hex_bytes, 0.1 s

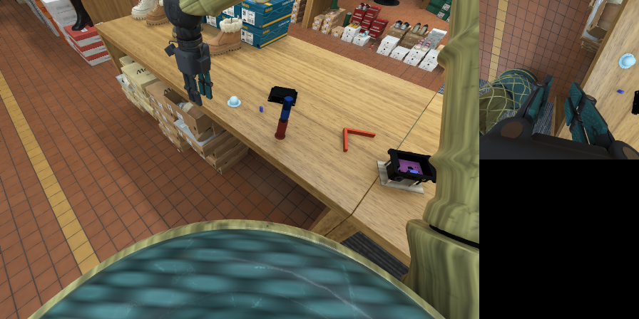R -125 389 541, 0 100 0, 65 -1 76, 32. Base. Camera 661, 0 81 59, 100 0 0

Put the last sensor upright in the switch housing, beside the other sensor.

7DB82E803801802815B65800800800
